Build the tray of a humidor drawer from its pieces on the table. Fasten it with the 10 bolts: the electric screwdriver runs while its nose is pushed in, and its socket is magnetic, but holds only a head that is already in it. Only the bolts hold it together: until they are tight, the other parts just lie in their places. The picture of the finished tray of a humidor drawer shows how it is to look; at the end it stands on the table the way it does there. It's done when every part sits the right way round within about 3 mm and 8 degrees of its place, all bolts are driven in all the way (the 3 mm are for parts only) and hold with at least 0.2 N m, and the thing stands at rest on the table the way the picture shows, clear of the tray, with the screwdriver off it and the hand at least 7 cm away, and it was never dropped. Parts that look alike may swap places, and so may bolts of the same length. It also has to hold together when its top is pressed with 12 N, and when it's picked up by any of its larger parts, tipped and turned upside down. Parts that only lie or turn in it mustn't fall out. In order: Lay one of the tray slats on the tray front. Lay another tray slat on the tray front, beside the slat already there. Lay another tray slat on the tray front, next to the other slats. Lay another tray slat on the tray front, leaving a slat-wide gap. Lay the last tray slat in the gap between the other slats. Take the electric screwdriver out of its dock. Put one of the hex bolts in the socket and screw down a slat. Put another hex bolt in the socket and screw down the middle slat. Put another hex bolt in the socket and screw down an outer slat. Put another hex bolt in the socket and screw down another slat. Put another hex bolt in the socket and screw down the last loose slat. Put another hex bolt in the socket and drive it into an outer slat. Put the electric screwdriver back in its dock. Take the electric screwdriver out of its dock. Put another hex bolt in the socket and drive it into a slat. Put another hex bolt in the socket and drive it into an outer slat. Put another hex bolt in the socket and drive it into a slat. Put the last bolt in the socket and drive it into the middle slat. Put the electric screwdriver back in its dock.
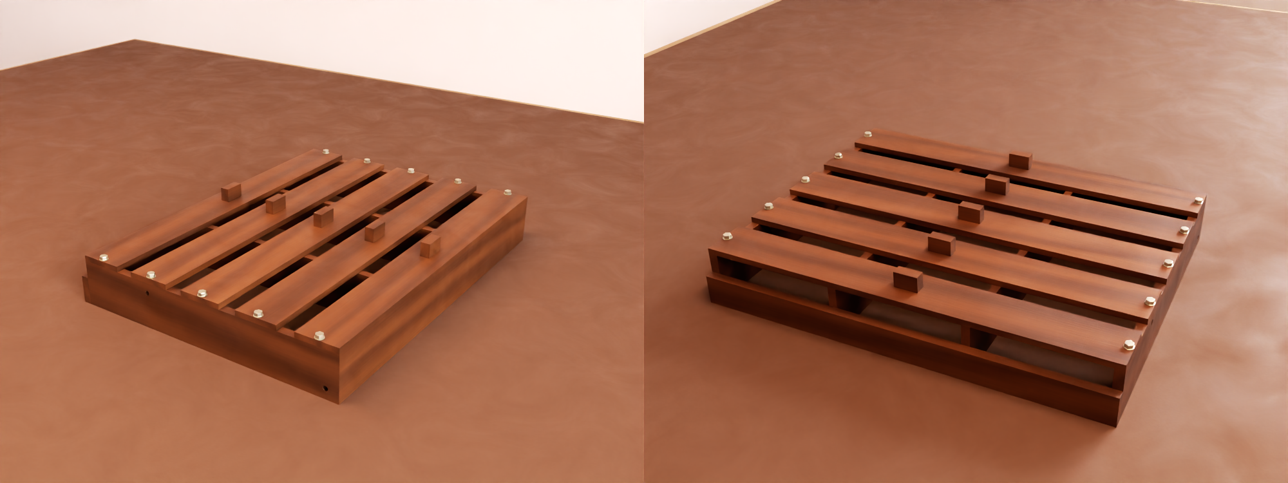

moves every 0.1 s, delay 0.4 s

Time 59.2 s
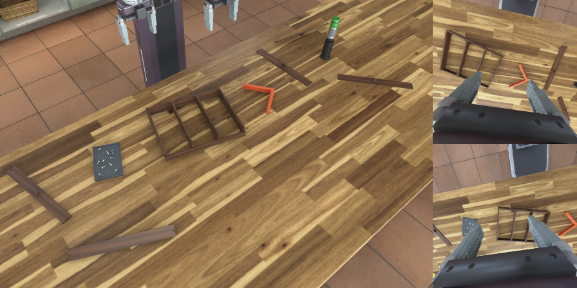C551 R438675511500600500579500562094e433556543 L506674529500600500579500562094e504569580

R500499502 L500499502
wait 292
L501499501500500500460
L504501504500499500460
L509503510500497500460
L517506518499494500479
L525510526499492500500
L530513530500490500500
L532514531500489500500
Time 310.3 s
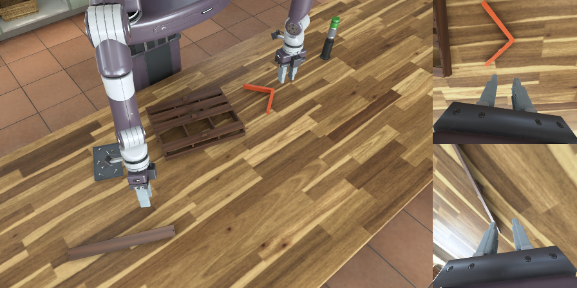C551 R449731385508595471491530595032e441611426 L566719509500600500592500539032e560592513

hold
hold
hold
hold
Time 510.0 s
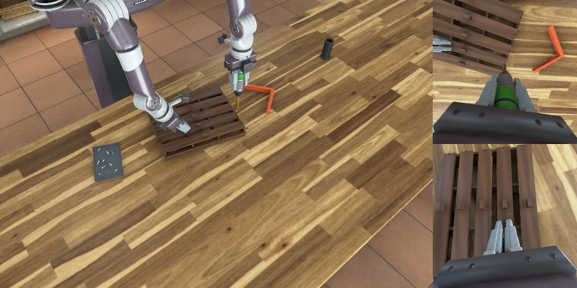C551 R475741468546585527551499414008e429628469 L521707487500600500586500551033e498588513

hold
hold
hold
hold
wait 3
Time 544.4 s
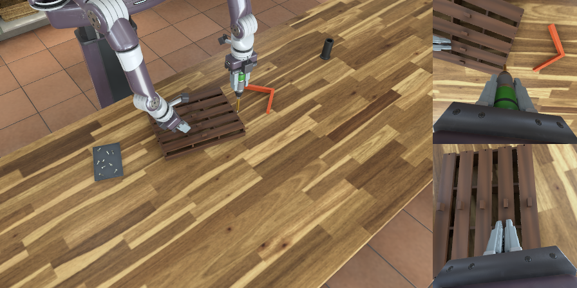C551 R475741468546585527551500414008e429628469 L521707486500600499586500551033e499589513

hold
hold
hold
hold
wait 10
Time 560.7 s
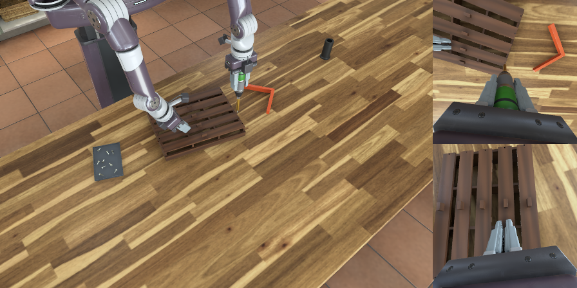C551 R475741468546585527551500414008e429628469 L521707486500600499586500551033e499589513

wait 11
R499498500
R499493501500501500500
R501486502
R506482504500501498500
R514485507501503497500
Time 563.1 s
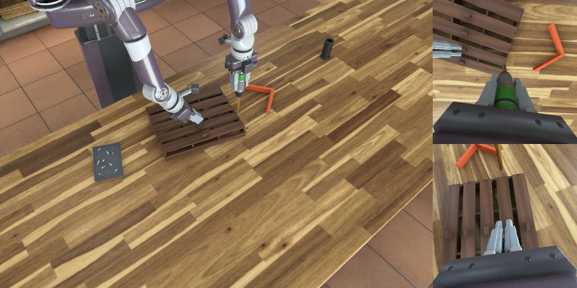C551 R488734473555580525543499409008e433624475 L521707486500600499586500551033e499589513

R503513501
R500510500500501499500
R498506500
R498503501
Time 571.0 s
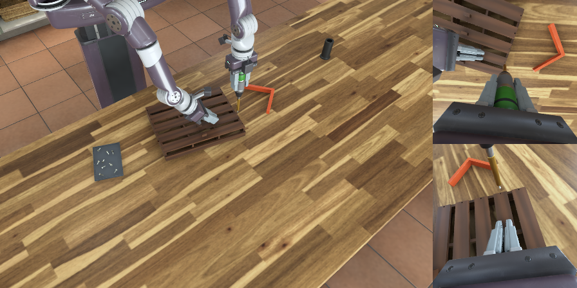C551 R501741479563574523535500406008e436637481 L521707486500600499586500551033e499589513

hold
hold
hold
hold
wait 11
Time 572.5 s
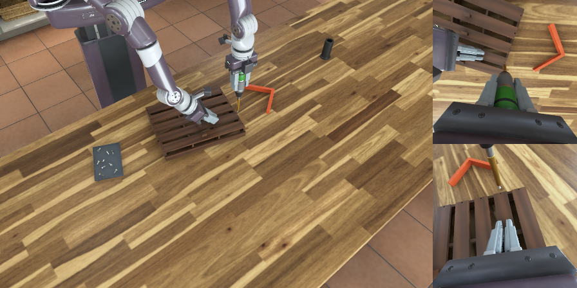C551 R501741479563574523535500406008e436637481 L521707486500600499586500551033e499589513

hold
hold
hold
hold
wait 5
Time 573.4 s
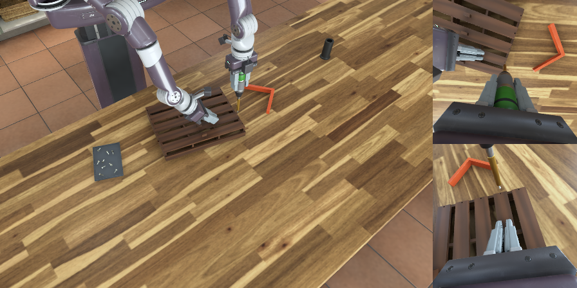C551 R501741479563574523535500406008e436637481 L521707486500600499586500551033e499589513

hold
hold
hold
hold
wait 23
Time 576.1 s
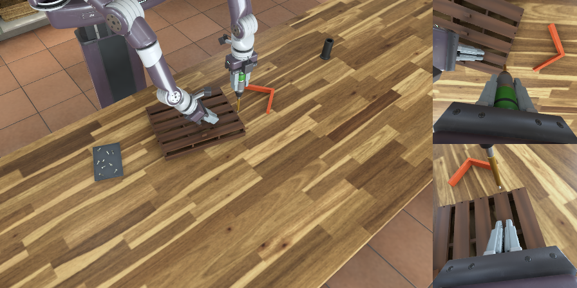C551 R501741479563574523535500406008e436637481 L521707486500600499586500551033e499589513

hold
hold
hold
hold
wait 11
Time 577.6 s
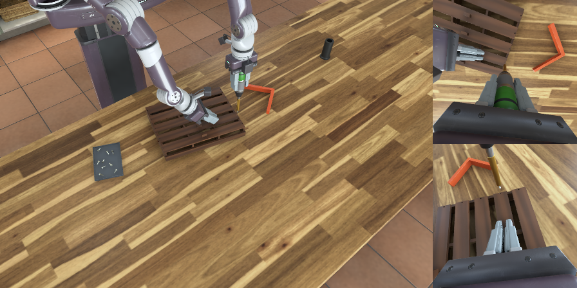C551 R501741479563574523535500406008e436637481 L521707486500600499586500551033e499589513

hold
hold
hold
hold
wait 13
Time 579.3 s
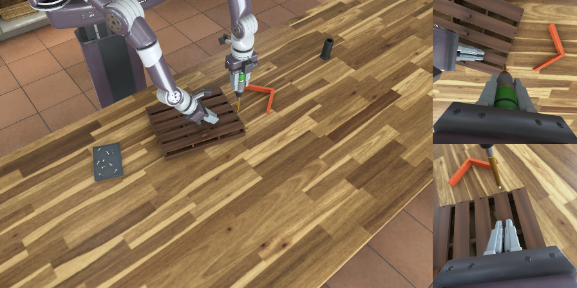C551 R501741479563574523535500406008e436637481 L521707486500600499586500551033e499589513

hold
hold
hold
hold
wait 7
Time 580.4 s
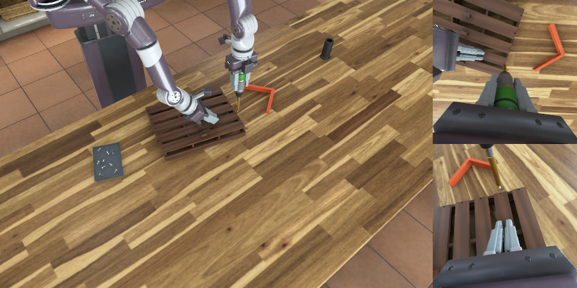C551 R501741479563574523535500406008e436637481 L521707486500600499586500551033e499589513

hold
hold
hold
hold
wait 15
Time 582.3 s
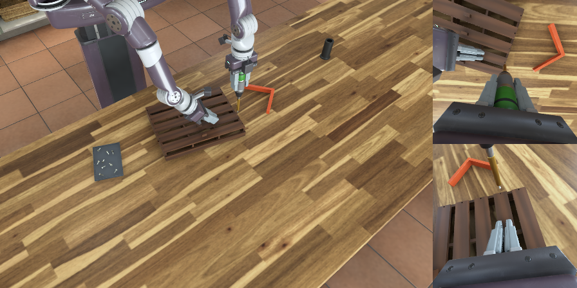C551 R501741479563574523535500406008e436637481 L521707486500600499586500551033e499589513

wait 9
R498501501
R498502501 L498500501
L498503501
R498503501 L498505501
L498506502
L498505502
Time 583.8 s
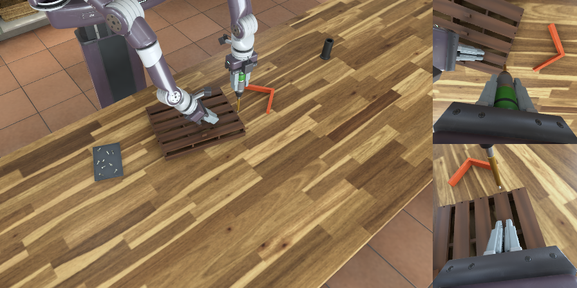C551 R501741479563574523535500406008e436637481 L521707486500600499586500551033e499589513

L499503500
L499501500
hold
hold
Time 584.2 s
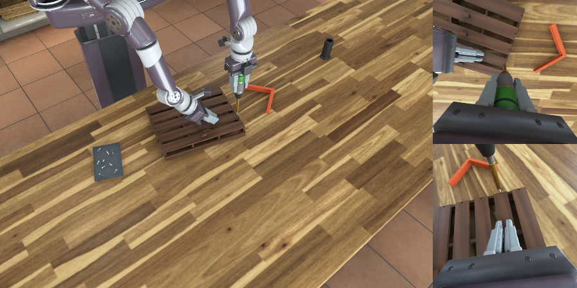C551 R501741479563574523535500406008e436637481 L521710487500600499586500551033e499591512

L499498500
hold
hold
hold
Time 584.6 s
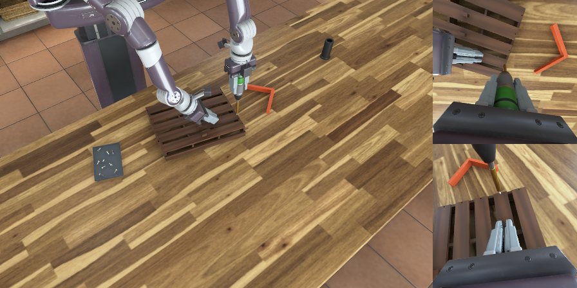C551 R501741479563574523535500406008e436637481 L521711487500600499586500551033e499592512

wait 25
L499500500
L499502500
L499503500
hold
L499500501
L498500502
L498500502
L498500502
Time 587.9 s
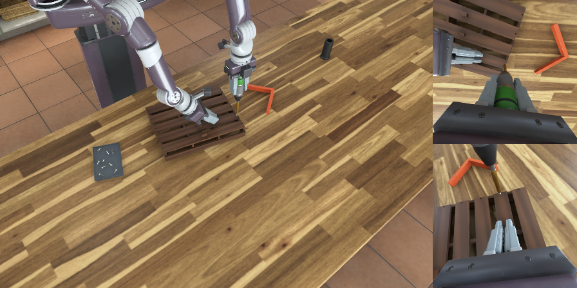C551 R501741479563574523535500406008e436637481 L521713487500600499586500551033e500593511

L498500501501500501500
hold
hold
hold
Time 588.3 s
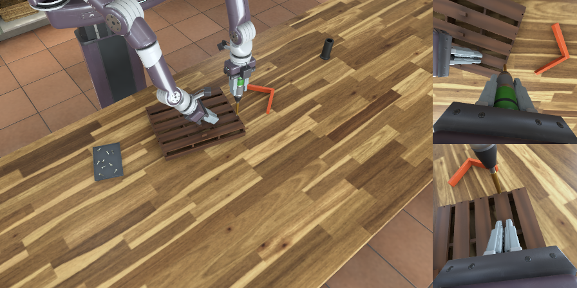C551 R501741479563574523535500406008e436637481 L521713487501600499586500551033e500594511

hold
hold
hold
hold
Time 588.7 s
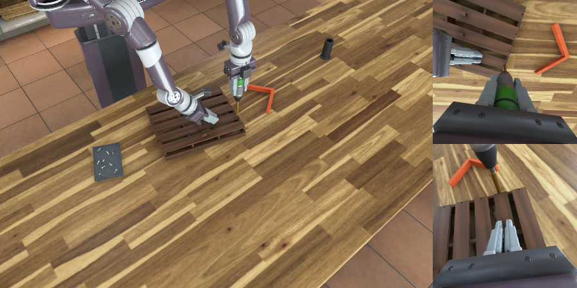C551 R501741479564574523535500406008e436637481 L521713487501600499586500551033e500594511

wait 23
L498501501
hold
L498502500
L498503500
L498503501
L498503501
hold
hold
hold
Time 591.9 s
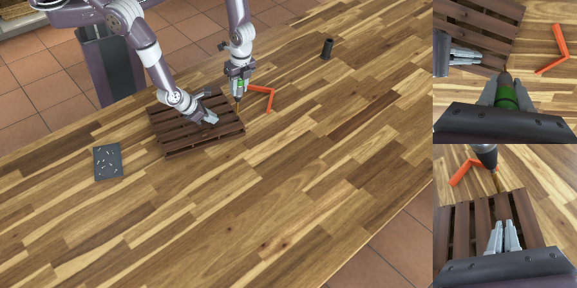C551 R501741479564574523535500406008e436637481 L521714487501600499586500551033e500594511

hold
L498502501
hold
L498503501
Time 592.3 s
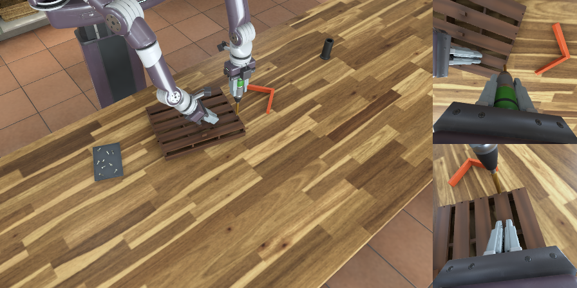C551 R501741479564574523535500406008e436637481 L521714487501600499586500551033e500594511

hold
R499499500500500500500 L499499500500500500500
L498498500500500501500
hold
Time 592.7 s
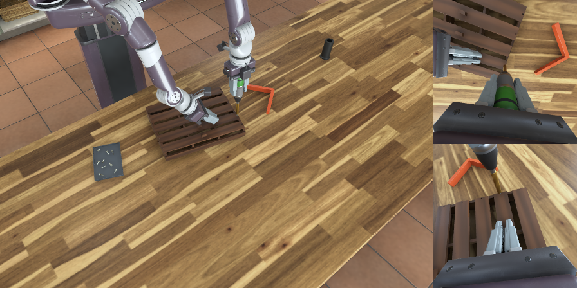C551 R501741478564574523535500406008e436637481 L521714487502600499586499551033e500594511

hold
L498500501
hold
hold
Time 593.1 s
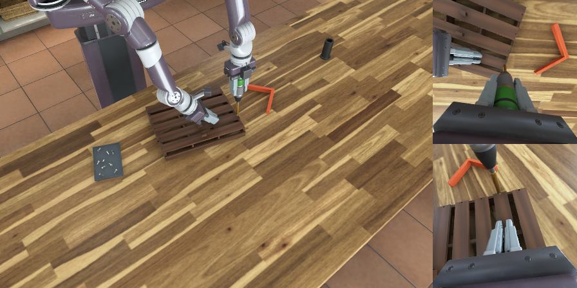C551 R501741478564574523535500406008e436637481 L521714487501600500586499551034e500594511

hold
hold
hold
hold
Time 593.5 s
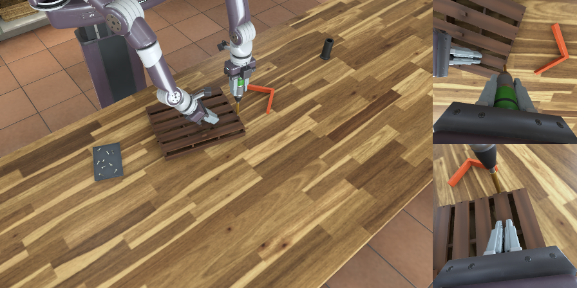C551 R501741478564574523535500406008e436637481 L521714487501600499586500551034e500594511

hold
hold
hold
hold
hold
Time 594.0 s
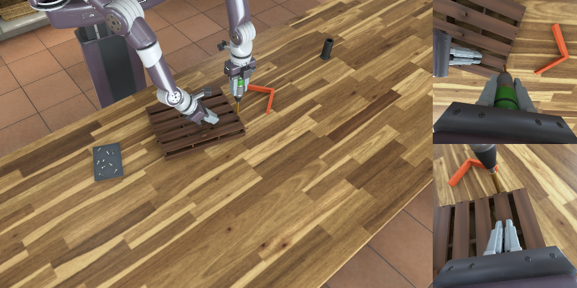C551 R501741478564574523535500406008e436637481 L521714487501600499586500551033e500594511

R499501501 L498500501500501501500
R498503501500500501500 L497499501
R497504501 L497499501
L498499501
R497504501
hold
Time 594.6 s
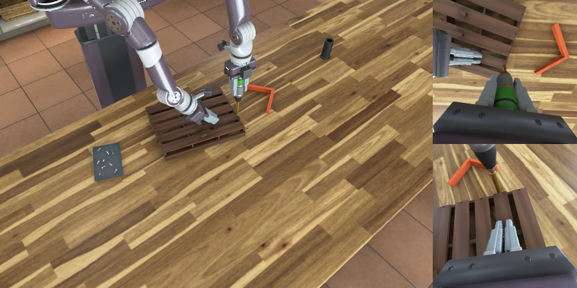C551 R501741478564574523535500406008e436637481 L521714487501600499586500551034e500594511

hold
hold
hold
hold
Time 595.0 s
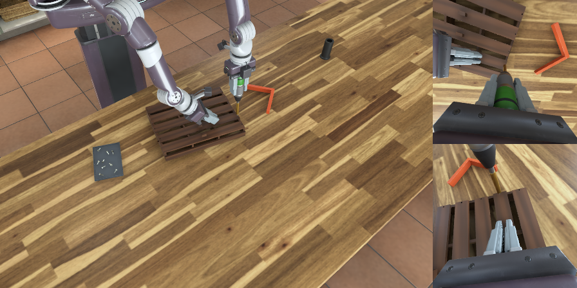C551 R501741478563574523535500406008e436637481 L521713487501600498586500551034e500593512

hold
hold
hold
hold
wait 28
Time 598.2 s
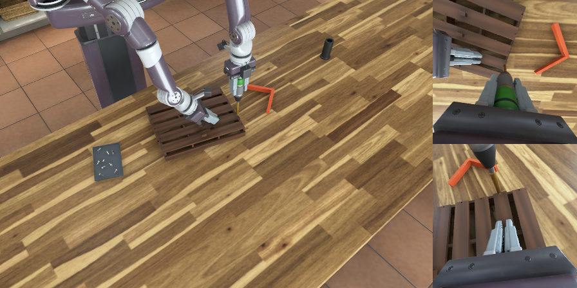C551 R501741478563574523535500406008e436637481 L521713487501600499586500551034e500594511

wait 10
R497502501
R497499501 L498500500
R497497501 L498500500501500501500
L497500501
L497499502
hold
L497500501
L496499500
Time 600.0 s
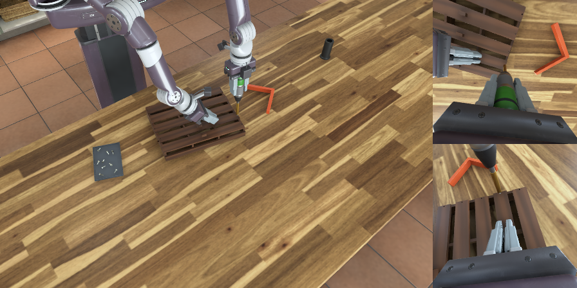C551 R501741478563574523535500406008e436636481 L521713487501600499586500551034e500594511

L496499499
L498499499
hold
L499499500
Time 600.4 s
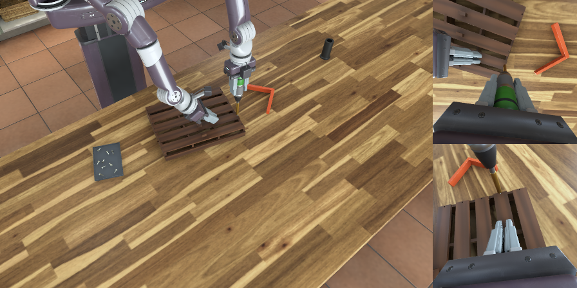C551 R501740478563574523535500406008e436636481 L521713487501600499586500551034e499593511

L499499500
L500500500
L500499501
L499499502
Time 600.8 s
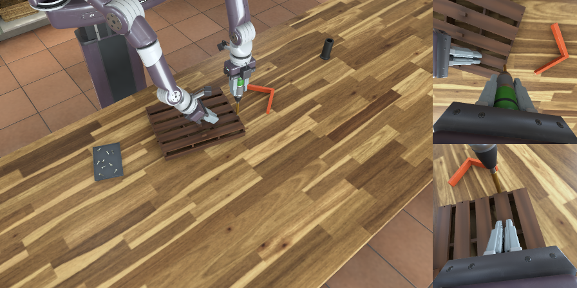C551 R501740478563574523535500406008e436636481 L521713487501600500586499551034e499594511

R499500500
R498502500 L498500502
R498503500 L497500502
R498503500 L497500501
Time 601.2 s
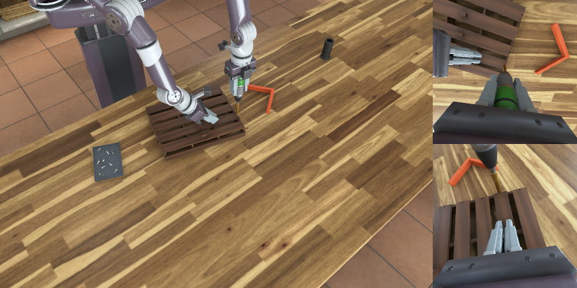C551 R501740478563574523535500406008e436636481 L521713487500600499586500550034e500594511

R498504500 L498500500
L498501500
L498502500
L499503500
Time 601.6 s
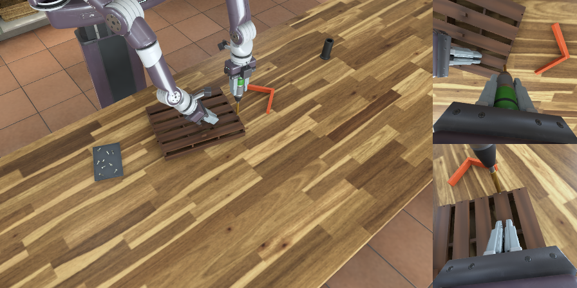C551 R501741478563574523535500406008e436637481 L521713487501600499586500551034e500593512

L499503500
L498503500
hold
L498503501
